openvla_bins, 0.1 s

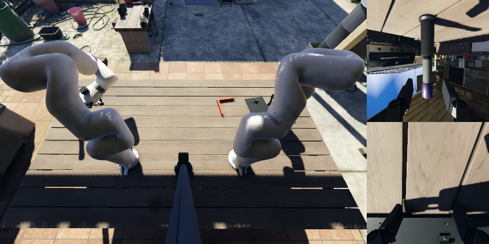R 631 -86 912, 1 45 89, 15 88 -45, 89. L -617 -94 757, -72 69 -7, 67 66 -34, 56. Camera 788, 0 -46 -89

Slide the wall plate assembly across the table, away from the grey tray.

122 129 127 128 128 128 254 128 128 128 128 128 128 161
